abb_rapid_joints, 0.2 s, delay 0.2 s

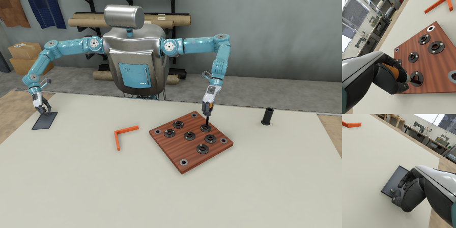R joints 49 86 -49 92 117 -44 -22, 508 -447 775, -7 30 -95, 96 27 1, 1, tips 18 35 106, 18 60 108, 6 43 74. L joints 45 98 -31 102 100 -49 -16, 504 500 886, 4 10 -99, -94 34 -1, 25, tips 14 -21 124, 25 -64 126, 5 -57 125. Torso joints 159. Base. Camera 1351 481 1550, -76 -16 -63, -18 98 -3
T_ROB_R: MoveAbsJ [49.1,86.0,-48.6,91.5,117.2,-43.6,-21.9], vmax, fine, tool0;
T_ROB_R: g_MoveTo 1.4;
T_ROB_R: Set_thumb [17.7,35.1,106.0];
T_ROB_R: Set_index [18.1,59.5,108.0];
T_ROB_R: Set_middle [6.0,43.5,74.4];
T_ROB_L: MoveAbsJ [45.2,98.4,-31.3,102.0,100.4,-49.3,-15.6], vmax, fine, tool0;
T_ROB_L: g_MoveTo 24.9;
T_ROB_L: Set_thumb [14.0,-20.6,124.2];
T_ROB_L: Set_index [24.5,-63.6,125.9];
T_ROB_L: Set_middle [5.5,-57.4,125.2];
Set_torso [159.0];
Set_base [0.0,0.0,0.0];

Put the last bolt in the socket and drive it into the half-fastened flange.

T_ROB_R: MoveAbsJ [47.5,85.0,-49.6,91.6,116.8,-40.8,-22.2], vmax, fine, tool0;
T_ROB_R: Set_thumb [17.8,35.1,106.0];
T_ROB_R: Set_index [18.0,59.4,107.9];
T_ROB_R: Set_middle [6.0,43.6,74.6];
T_ROB_L: MoveAbsJ [45.2,97.6,-30.4,101.5,100.5,-51.2,-15.5], vmax, fine, tool0;
T_ROB_L: g_MoveTo 38.9;
T_ROB_L: Set_thumb [15.0,-16.6,124.3];
T_ROB_L: Set_index [23.6,-70.6,125.9];
T_ROB_L: Set_middle [6.5,-71.0,125.2];
